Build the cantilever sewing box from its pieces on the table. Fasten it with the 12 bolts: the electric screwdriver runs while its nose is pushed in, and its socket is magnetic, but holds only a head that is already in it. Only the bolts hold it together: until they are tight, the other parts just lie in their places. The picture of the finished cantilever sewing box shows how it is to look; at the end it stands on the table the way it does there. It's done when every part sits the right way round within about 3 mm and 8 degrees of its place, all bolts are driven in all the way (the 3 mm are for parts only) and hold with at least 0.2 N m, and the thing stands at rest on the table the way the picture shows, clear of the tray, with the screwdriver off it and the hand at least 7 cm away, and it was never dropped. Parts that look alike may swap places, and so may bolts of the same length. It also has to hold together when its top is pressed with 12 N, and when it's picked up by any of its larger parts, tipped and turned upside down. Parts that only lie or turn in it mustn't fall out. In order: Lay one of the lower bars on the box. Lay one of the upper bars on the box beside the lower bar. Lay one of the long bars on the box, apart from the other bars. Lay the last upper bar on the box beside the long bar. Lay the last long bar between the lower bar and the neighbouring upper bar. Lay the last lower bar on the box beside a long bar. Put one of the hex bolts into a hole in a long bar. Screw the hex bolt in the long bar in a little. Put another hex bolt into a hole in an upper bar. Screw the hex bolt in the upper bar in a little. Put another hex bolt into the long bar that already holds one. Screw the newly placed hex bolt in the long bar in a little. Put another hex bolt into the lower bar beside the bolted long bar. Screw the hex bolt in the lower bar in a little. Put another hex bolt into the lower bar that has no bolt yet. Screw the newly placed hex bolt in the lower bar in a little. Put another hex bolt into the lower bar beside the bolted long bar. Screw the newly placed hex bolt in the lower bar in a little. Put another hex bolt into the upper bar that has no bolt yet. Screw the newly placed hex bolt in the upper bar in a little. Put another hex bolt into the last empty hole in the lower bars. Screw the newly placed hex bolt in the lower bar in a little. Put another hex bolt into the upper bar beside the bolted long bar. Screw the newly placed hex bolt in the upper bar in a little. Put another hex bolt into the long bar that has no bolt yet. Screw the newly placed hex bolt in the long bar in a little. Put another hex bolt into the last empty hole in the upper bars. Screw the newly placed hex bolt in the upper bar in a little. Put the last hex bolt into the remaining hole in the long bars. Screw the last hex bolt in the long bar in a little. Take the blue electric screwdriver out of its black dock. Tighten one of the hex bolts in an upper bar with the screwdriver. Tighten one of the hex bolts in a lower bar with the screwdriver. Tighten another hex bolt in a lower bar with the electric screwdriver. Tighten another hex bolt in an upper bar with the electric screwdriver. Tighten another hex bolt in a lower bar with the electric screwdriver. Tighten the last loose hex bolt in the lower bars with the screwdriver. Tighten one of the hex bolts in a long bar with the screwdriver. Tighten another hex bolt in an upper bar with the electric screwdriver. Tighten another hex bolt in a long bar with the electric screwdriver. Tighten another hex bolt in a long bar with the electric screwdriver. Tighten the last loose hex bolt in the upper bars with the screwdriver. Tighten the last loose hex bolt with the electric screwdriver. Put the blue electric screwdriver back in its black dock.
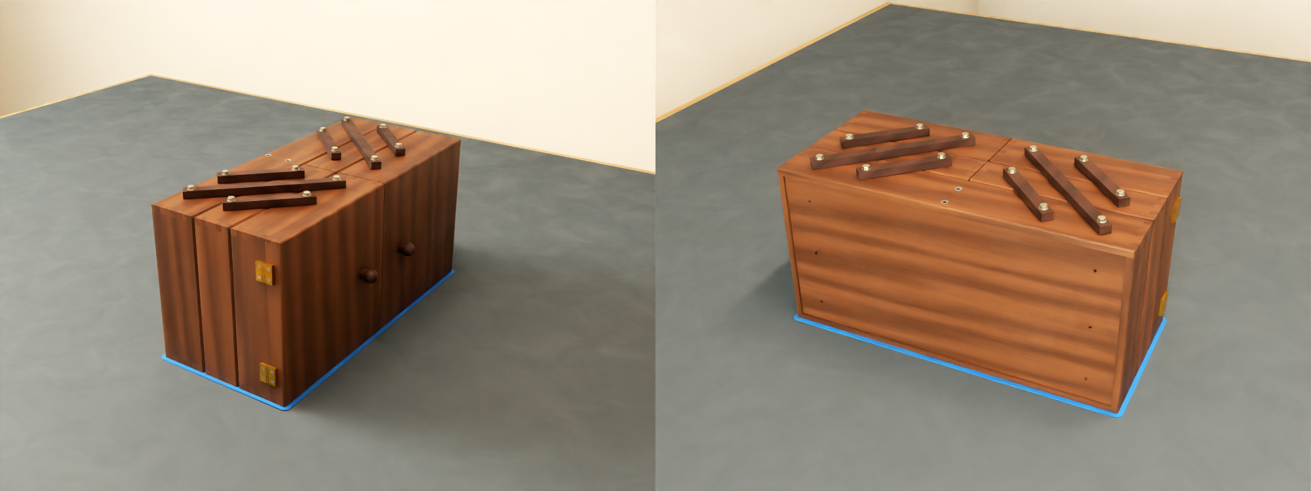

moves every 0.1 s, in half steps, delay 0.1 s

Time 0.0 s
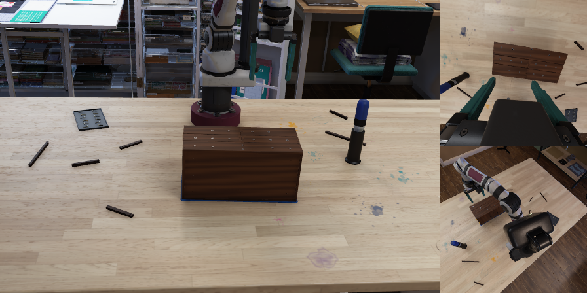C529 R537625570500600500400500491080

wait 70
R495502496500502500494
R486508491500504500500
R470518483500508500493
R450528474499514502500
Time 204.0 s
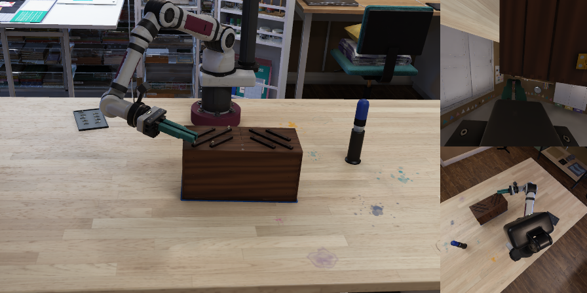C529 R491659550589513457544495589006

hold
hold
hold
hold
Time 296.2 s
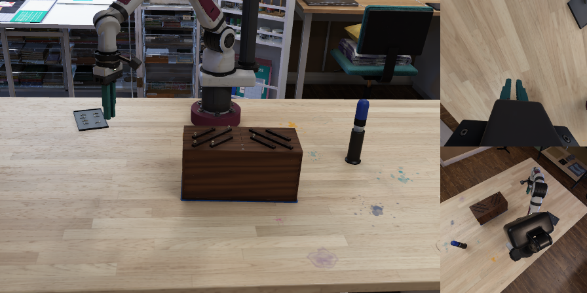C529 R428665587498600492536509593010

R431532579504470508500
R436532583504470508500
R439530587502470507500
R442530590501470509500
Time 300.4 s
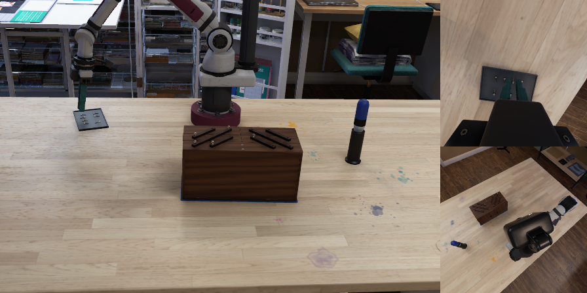C529 R393694660487599494458500591010

R513518507500504500500
R515524505501506498500
R511524504
R508522503500502500500
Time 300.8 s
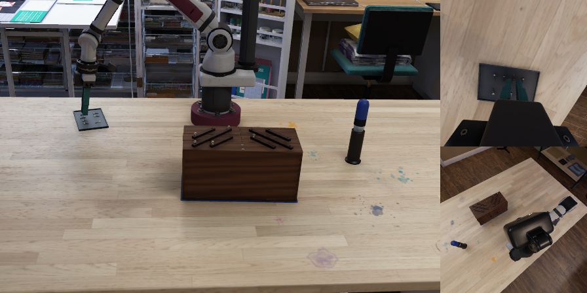C529 R396699661488599495461500592010

R506518502
R502512501
R500506500
R499504497
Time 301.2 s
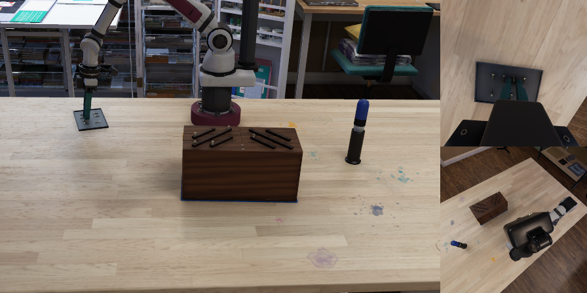C529 R396702661487599495461500592010

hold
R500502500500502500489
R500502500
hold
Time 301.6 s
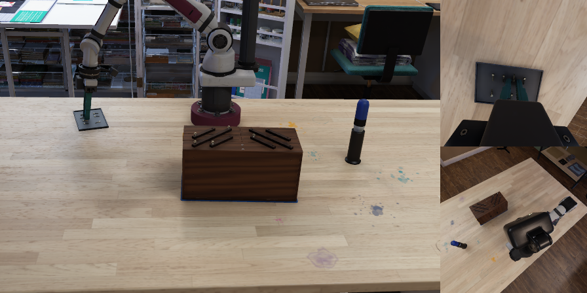C529 R396702661487599495462500592008

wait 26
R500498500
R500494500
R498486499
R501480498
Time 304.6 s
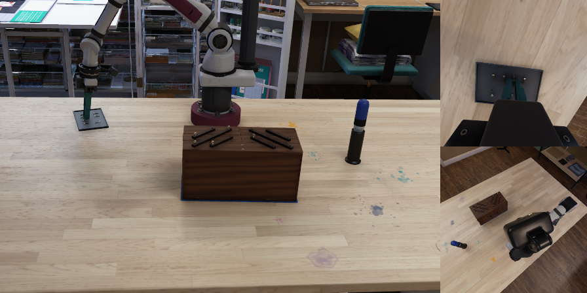C529 R396701661487599495462500593006

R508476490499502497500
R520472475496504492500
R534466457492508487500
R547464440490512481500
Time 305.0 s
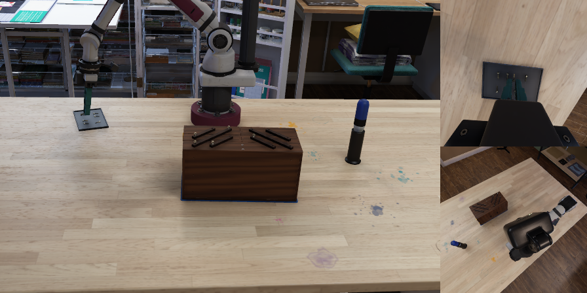C529 R399695658490599494464503593006

R560462426487516476500
R569458419485518471500
R573458416485516469500
R575458416485516469500
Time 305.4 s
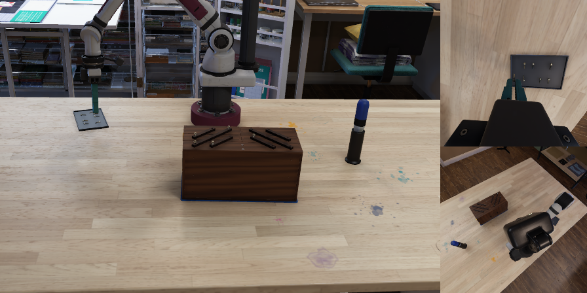C529 R410688644503599487475513596006

R578460418485516469500
R583458417488516468500
R584456420489516466500
R583454421489516466500
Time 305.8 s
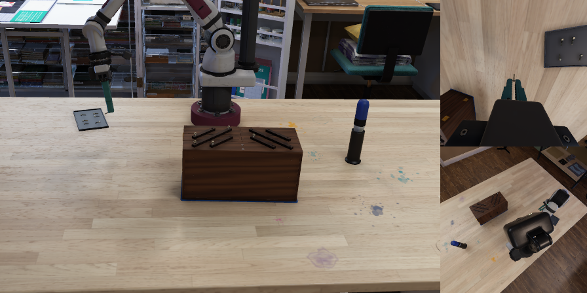C529 R429678625523595477493525596006

R585454424491516465500
R586456427491516465500
R588454427492516463500
R591452430493516461500
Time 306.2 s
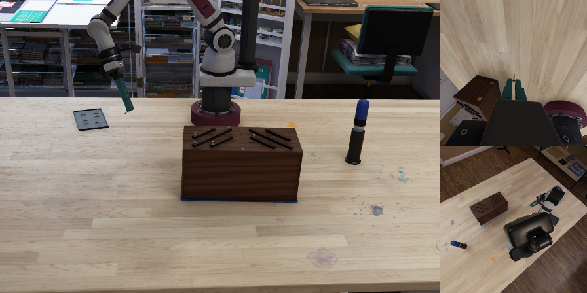C529 R446668609541586468511530595006

R592452433494514462500
R591452435495514460500
R591454435496514458500
R593454436497514456500
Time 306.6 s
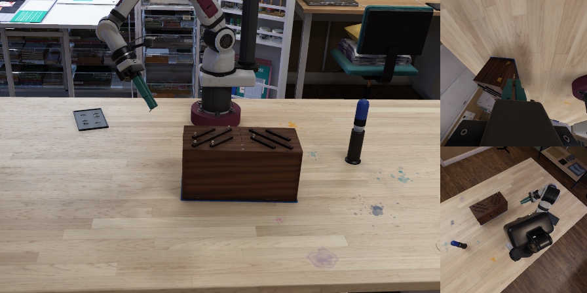C529 R466659596558572462528526592006

R593454436499514455500
R594456438500514453500
R596466441500514451500
R590484445503514450500
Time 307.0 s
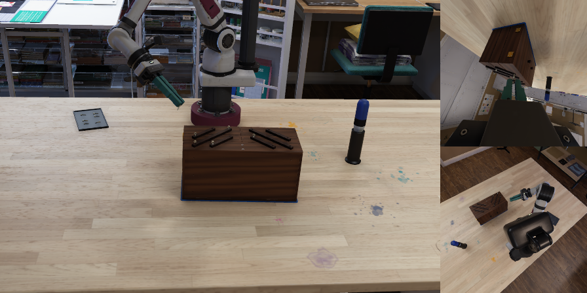C529 R483651584572554456542516589006

R576508455503512456500
R559528466504510465500
R538536477504506478500
R519536488502504488500
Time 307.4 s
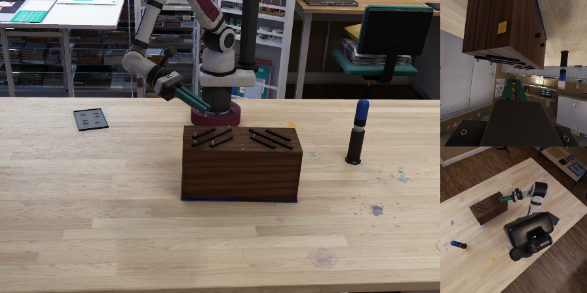C529 R500652574582530451552498586006

R506526496
R503514499
hold
R500502500
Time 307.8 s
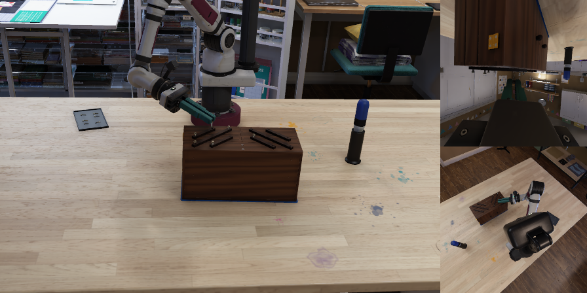C529 R502657573582528450553496585006

hold
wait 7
R502500501
R502502501
R500504500
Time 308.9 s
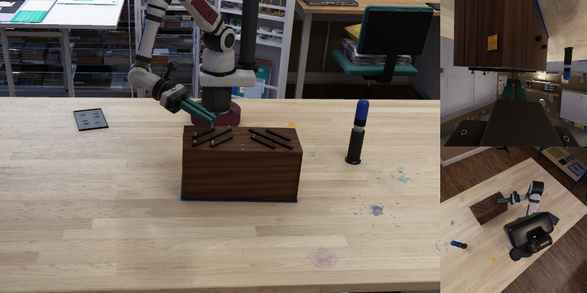C529 R502657573582528450553496585006

R500504500
R500504500
R500504500
hold
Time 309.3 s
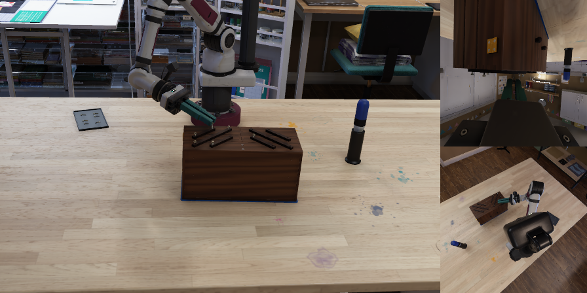C529 R502658573582528450553496585006

hold
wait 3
R500504500
R500508500
hold
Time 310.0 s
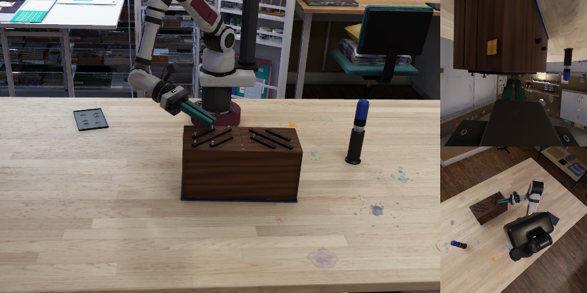C529 R502659573582528450553496585006

hold
hold
hold
hold
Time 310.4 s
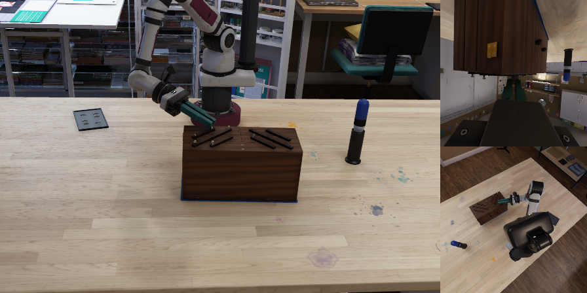C529 R502659573582528450553496585006

hold
R500504500
R500506500
hold
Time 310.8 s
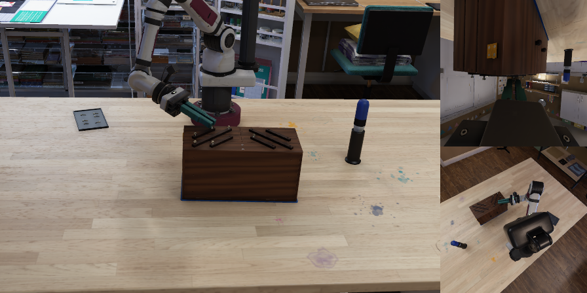C529 R502660573582528450553496585006

hold
hold
hold
hold
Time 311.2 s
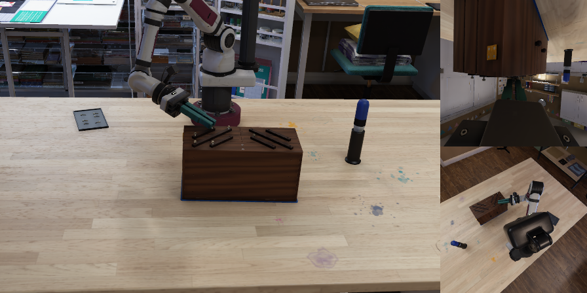C529 R502660573582528450553496585006

R500502500
hold
hold
R500502500
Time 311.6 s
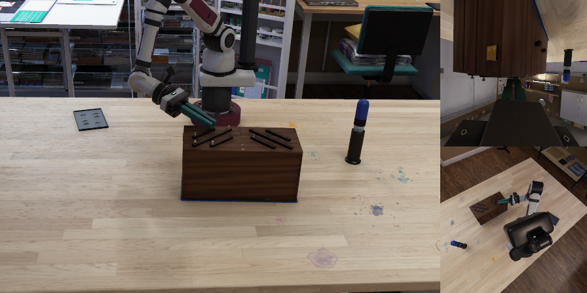C529 R502660573582528450553496585006

hold
hold
hold
hold
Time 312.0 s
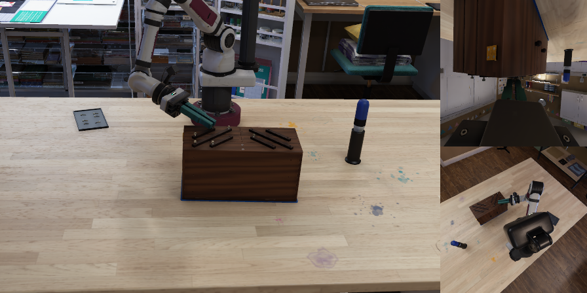C529 R502660573582528450553496585006

hold
R500504500
hold
hold
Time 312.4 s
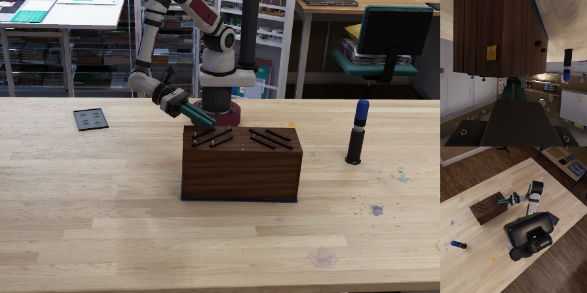C529 R502660573582527450553496585006

hold
hold
hold
hold
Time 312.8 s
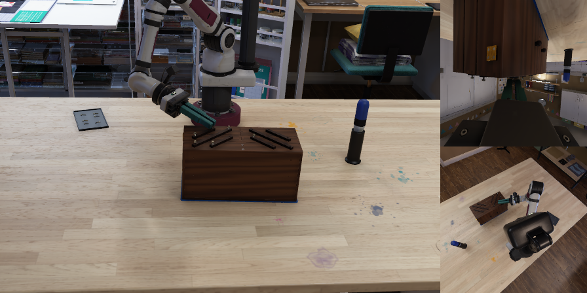C529 R502660573582527450553496585006

hold
R498504499
hold
R499502497
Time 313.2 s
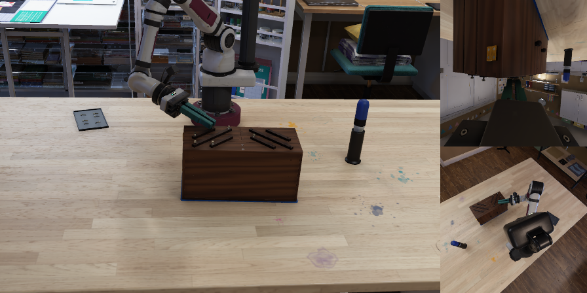C529 R502660573583527450553495585006

R501502498
R500502500
hold
R497502501
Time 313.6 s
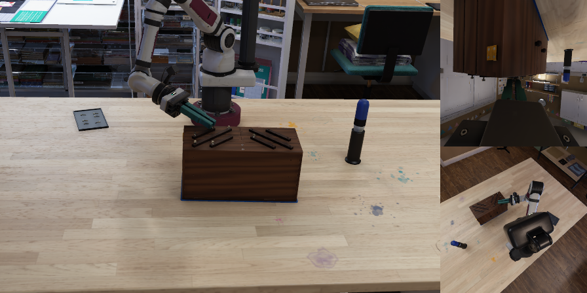C529 R502660573582528450553496585006

hold
hold
R500504500
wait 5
R500502500499500502514
R500502500499500502507
hold
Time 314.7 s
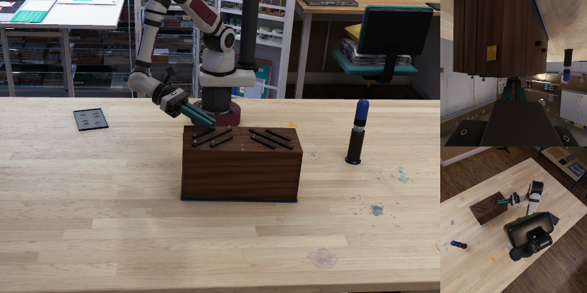C529 R502660573582527450553496585006

R500502500
hold
R500498500
R500492500499498502500
R500488500498492506500
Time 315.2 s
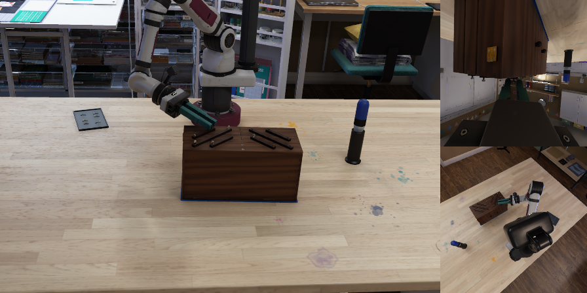C529 R502660573582528450553496585013

R502488501493482513503
R501490503487470519500
R501492504482460526500
R501496504480454531500
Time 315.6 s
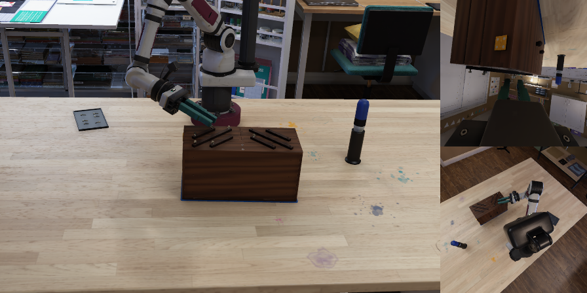C529 R502658573586534462538507592016

R501498504477450534500
R501500503475450534500
R499500502475448534500
R500500500475448534500
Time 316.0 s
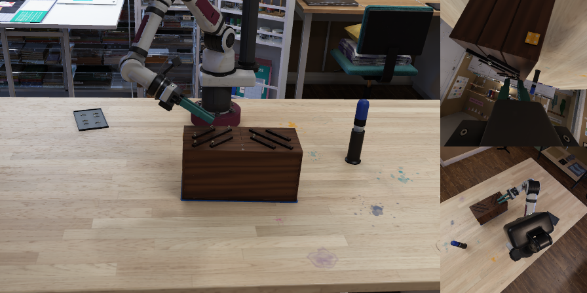C529 R502657574585551487498528596016

R500500500476448532500
R500500500475448529500
R499500502475448529500
R499502502475448529500
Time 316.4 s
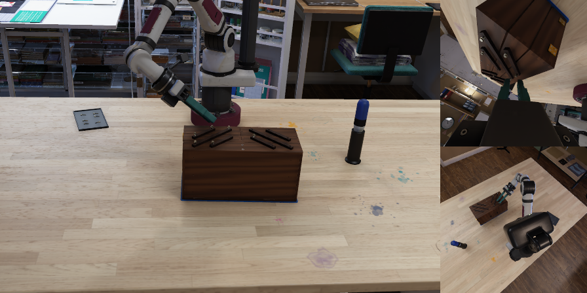C529 R502657574574567505460539583016

R499504502473448529500
R500504500473446529500
R500504500475446527500
R500504500475446527500
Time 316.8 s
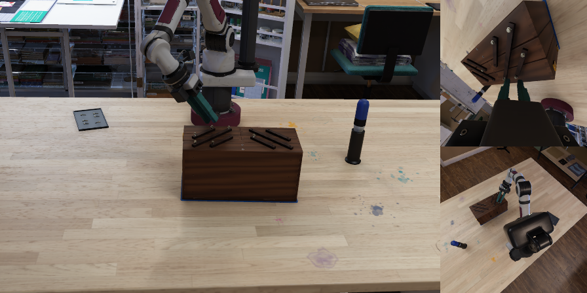C529 R502658574554583515424540551016

R500504500473446527500
R498504499473446527500
R498504499475446527500
R498504499475446527500
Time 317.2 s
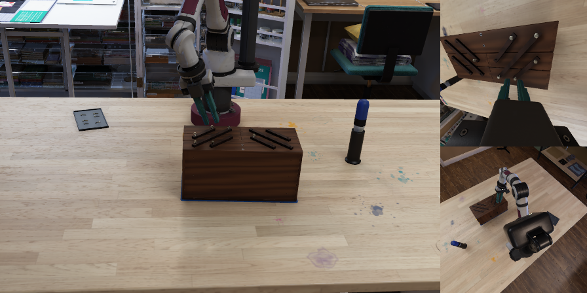C529 R502659574527595515404526504016

R499506497476446525500
R499504497479452522500
R501502498483460519500
R503502499488472515500
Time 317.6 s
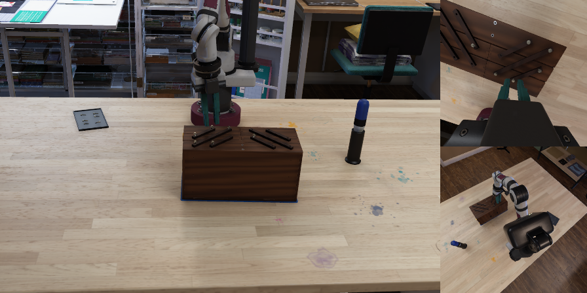C529 R502660574508600506406509468016

R503502499493482508500
hold
hold
hold
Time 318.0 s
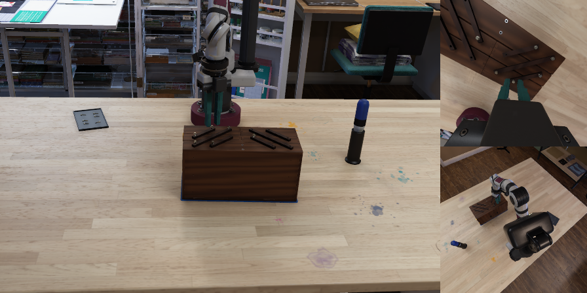C529 R502660574500600500411500454016

hold
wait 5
R499504502
R499508502
hold
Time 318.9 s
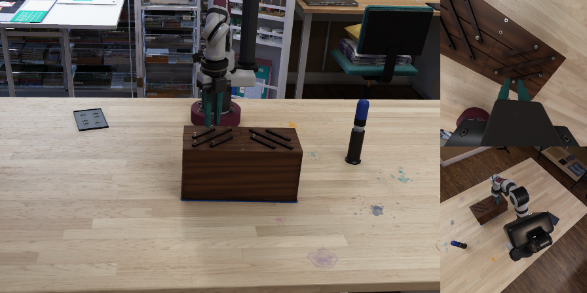C529 R502661574500600500411500454016

R500502500500500500484
hold
hold
hold
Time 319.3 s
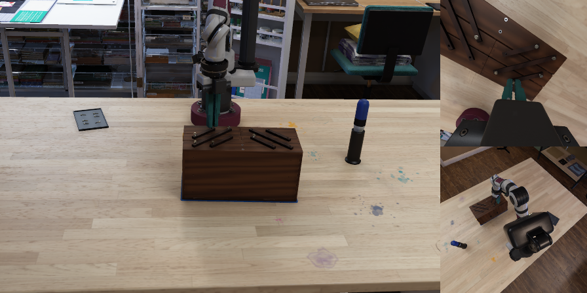C529 R502661574500600500411500454004

R500500500500494500507
R500500500500462500500
R500500500499426502500
R500502500499408502500
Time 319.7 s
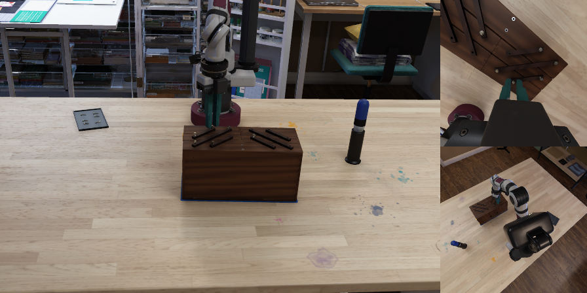C529 R502661574500600500427500432011

R500502500500406500500
R499500502500406500500
R499498502498412499500
R500498500498444499500
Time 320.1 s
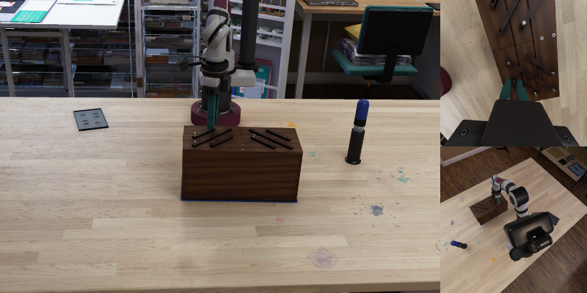C529 R501661574500600500486500401012

R500500500500480500488
hold
hold
R500500500500500500500
